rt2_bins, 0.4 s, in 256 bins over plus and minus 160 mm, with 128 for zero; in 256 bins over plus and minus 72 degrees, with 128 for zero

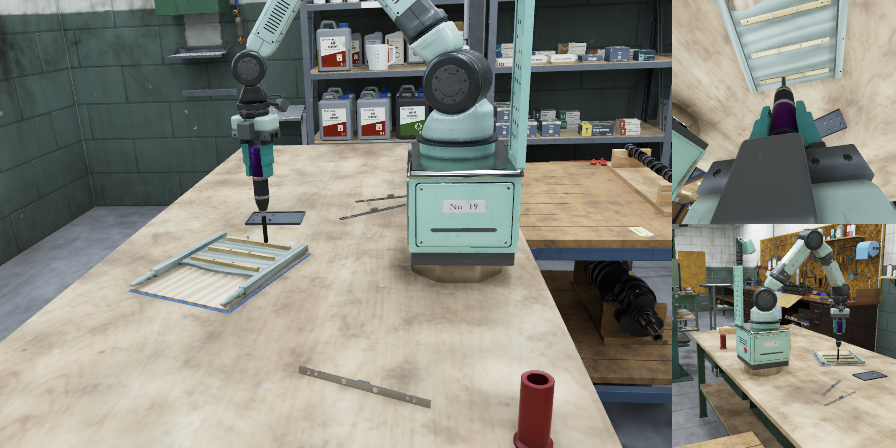R 427 -65 956, 0 0 -100, 94 -35 0, 34. Camera 81 1213 1284, 13 -93 -33, -99 -12 -5

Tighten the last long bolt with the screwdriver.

0 145 121 148 128 128 128 189
